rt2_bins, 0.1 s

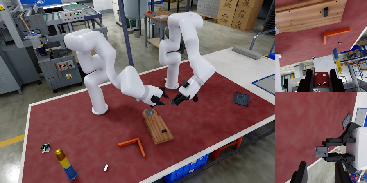R 437 -1 243, 0 79 -61, -7 61 79, 38. L 446 97 205, 1 -79 -61, 96 -16 21, 23. Camera 1057 -404 858, -74 30 -60, 41 91 -6

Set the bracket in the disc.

0 128 130 127 128 128 128 146 128 128 128 128 128 128 222
